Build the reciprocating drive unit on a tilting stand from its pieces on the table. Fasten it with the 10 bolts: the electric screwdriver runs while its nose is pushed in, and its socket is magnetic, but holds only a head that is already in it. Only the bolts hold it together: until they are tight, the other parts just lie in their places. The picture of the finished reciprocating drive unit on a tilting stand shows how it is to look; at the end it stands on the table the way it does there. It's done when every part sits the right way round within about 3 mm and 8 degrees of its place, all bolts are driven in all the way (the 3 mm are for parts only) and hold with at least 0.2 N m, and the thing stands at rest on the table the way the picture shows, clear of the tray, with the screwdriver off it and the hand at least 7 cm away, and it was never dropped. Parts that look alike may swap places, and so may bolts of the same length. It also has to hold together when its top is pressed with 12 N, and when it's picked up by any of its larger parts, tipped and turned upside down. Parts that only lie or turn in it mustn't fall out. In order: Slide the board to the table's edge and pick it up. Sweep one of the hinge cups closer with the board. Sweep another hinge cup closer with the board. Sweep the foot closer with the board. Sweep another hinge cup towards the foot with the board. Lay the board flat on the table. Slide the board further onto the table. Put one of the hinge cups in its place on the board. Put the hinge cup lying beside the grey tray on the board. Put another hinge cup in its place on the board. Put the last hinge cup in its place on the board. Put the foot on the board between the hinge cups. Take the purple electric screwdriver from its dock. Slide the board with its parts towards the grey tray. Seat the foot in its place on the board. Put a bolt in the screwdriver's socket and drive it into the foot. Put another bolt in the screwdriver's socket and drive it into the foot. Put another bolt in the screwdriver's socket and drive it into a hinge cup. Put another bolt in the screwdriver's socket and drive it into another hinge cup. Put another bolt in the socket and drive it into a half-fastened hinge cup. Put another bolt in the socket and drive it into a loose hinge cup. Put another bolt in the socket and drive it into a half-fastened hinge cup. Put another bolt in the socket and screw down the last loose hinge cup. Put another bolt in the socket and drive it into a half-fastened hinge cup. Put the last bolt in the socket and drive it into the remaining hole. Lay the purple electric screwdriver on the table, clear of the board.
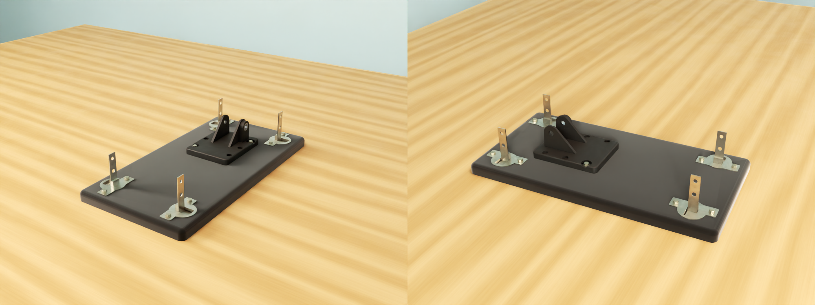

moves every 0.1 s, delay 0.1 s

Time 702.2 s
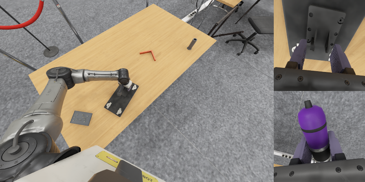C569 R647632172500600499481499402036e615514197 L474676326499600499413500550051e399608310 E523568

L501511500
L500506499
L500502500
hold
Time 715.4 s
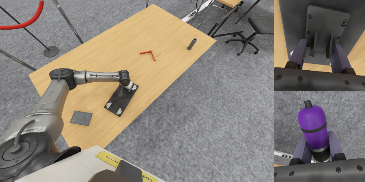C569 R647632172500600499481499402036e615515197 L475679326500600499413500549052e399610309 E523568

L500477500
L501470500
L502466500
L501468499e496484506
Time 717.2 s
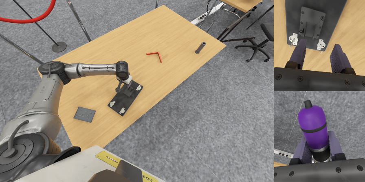C569 R650630175500600499483499401036e618512197 L476655325500600499412500547052e399598312 E523568

B500500569
B500500572
B500500570
B500500564
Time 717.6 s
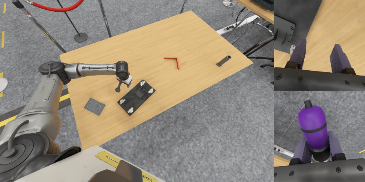C568 R649631180500600499484499401036e617513200 L473656327500600499411500546052e397599314 E523568

B500500555
B500500544
B500500531
B500500515
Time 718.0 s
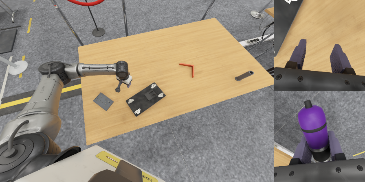C569 R653633175500600499484499401036e621515199 L477658322500600499411500546052e398600307 E523568

hold
hold
hold
hold
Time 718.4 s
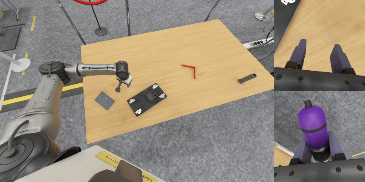C569 R653630173500600499481499402036e621512198 L481655325500600499413500549052e402598312 E523568

hold
hold
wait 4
E504500
E519500
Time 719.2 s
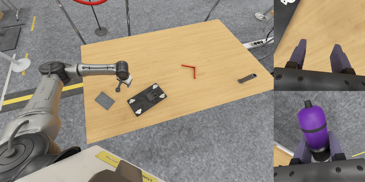C569 R653630173500600499481499402036e621512198 L481655325500600499413500549052e402598312 E523568

E537500
E545500
E535500
hold
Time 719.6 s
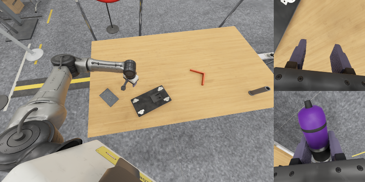C569 R644630155500600499470499405036e616512184 L491655327500600499419500559052e411598323 E532568

hold
hold
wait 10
L500500500500500500540
L496501498499501501540
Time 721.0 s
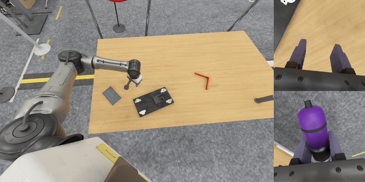C569 R635632146500600499463499407036e609514176 L496657329500600499424500565052e416600331 E534568

L490501496498501502540
L481502492497502504540
L471503489496504505540
L462504485494506507533
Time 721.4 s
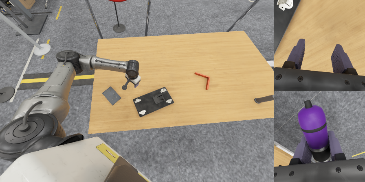C569 R635632146500600499463499407036e609514176 L490658326495600496426499567066e410599330 E534568

L457503482493506508500
L455503481493506509500
L454504481492506509500
L453504482492506508500
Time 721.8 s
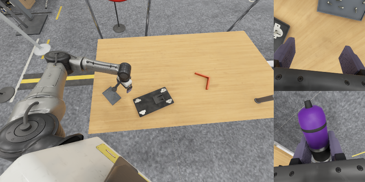C569 R635632146500600499463499407036e609514176 L471659319483598488432497574094e398596326 E534568

L453504483492506508500
L458504485492506508500
L465503486493505507500
L475501489495503505500
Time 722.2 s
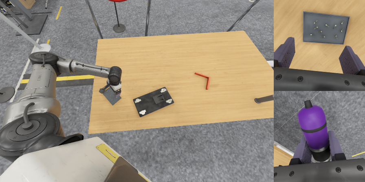C569 R635632146500600499463499407036e609514176 L454660313472594479439499579094e389594323 E534568

L483500493497502503500
L492500497498501502500
hold
L501500500
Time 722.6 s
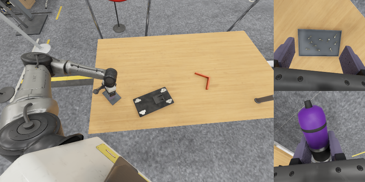C569 R635632146500600499463499407036e609514176 L445661310466591475441500581094e385592320 E534568

L500500500
hold
hold
hold
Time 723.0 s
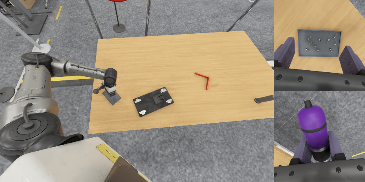C569 R635632146500600499463499407036e609514176 L445661310466591475441500581094e385592320 E534568

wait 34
R500499501500499499500
R500500501501499498500
R500500502501499498500e496496486
R500500502501499497500
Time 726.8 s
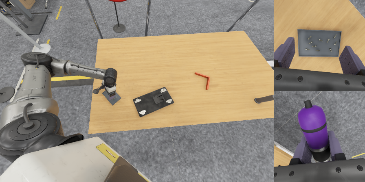C569 R635632146502600500464501407036e608514175 L445661310466591475441500581094e385592320 E534568

R500501503501498496500
R500501503501498496500
R501501504502497496500e494497477
R501502505502497495500
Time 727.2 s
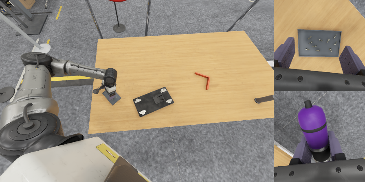C569 R635633147507600501466503406036e606512167 L445660310466591475441500581094e385592320 E534568

R501502506502497495500
R501502508502496494500
R502502509503496493500
R502503510504496493500
